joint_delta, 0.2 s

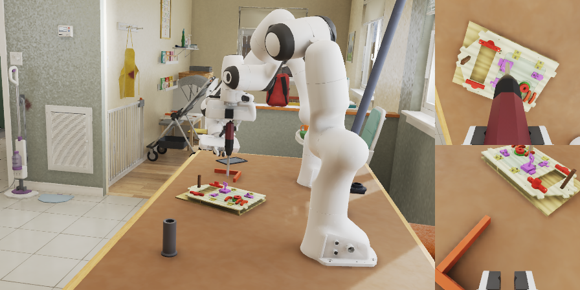R joints -27 27 11 125 39 74 17, 497 -361 104, -30 79 -54, 89 43 13, 12. L joints -20 14 73 119 -15 56 -30, 424 -68 288, 0 -2 -100, -100 0 0, 34. Camera 208 1623 590, 15 -96 -22, -99 -16 4

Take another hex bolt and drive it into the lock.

R502458468537435430466500 L462467529543532472482466
